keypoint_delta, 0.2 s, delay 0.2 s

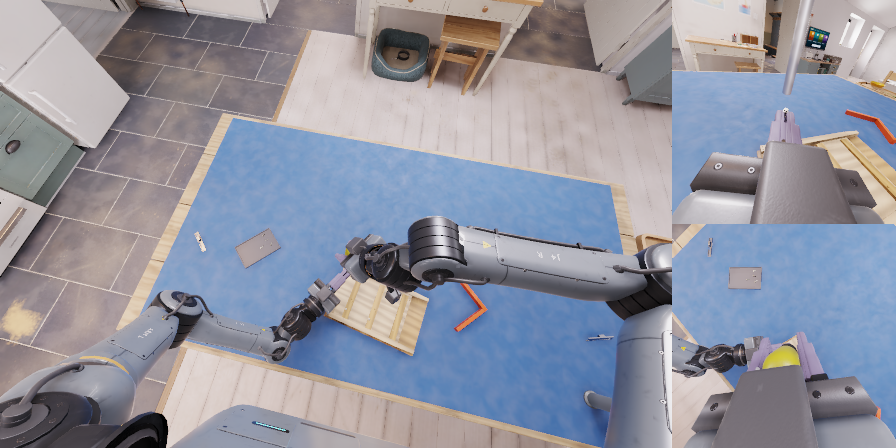R 28 604 160, -37 86 36, 70 1 71, 36. L 31 801 143, 70 7 71, 71 0 -70, 2. Base. Camera 932, 0 93 36, 100 0 0

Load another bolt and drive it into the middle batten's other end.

R500499500526501526475500475 L500495501495496505501496499 B500500500
